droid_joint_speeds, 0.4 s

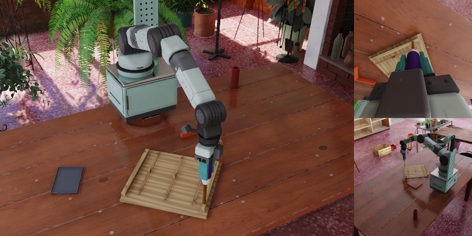R joints 7 64 8 56 -8 61 -33, 645 -71 164, 1 -1 -100, 55 -83 1, 35. Camera 1553 -698 1068, -73 42 -54, 48 88 2

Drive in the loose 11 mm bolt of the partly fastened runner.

[0.00, -0.03, 0.00, 0.02, 0.00, 0.02, 0.00, 0.73]
